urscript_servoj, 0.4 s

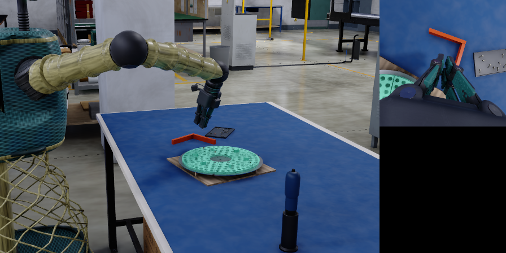R joints 126 58 45 102 -52 -71 91, 693 -338 107, -15 34 -93, 90 44 1, 6. Torso joints 511. Base. Camera -30 -2162 646, 33 90 -27, 94 -35 0
servoj([2.1935, 1.0088, 0.7786, 1.7812, -0.9036, -1.2334, 1.5865])
rq_move(241)
set_torso([0.511])
set_base([0.000, 0.000, 0.0000])

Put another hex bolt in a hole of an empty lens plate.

servoj([2.4097, 1.1359, 0.6179, 1.9974, -1.2663, -1.2816, 1.7836])
rq_move(254)
set_torso([0.509])
set_base([0.000, 0.000, -0.0002])
